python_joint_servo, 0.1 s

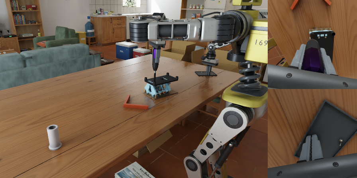R joints 35 74 -63 82 -100 62 -80, 369 -494 15, 1 0 -100, 100 -5 1, 2. L joints 86 41 -84 112 -91 95 -50, 402 142 234, 1 1 -100, 86 -51 0, 32. Torso joints 438. Base. Camera -271 1029 520, 63 -67 -38, -73 -69 1
right.servo_j([0.619, 1.300, -1.097, 1.435, -1.752, 1.088, -1.405])
right.gripper.move(0.002)
left.servo_j([1.508, 0.721, -1.459, 1.952, -1.590, 1.665, -0.877])
left.gripper.move(0.032)
torso.move(0.438)
base.move(0.000, 0.000, 0.000)

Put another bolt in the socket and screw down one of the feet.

right.servo_j([0.618, 1.295, -1.098, 1.428, -1.747, 1.087, -1.411])
right.gripper.move(0.000)
left.servo_j([1.503, 0.724, -1.459, 1.953, -1.594, 1.659, -0.877])
left.gripper.move(0.022)
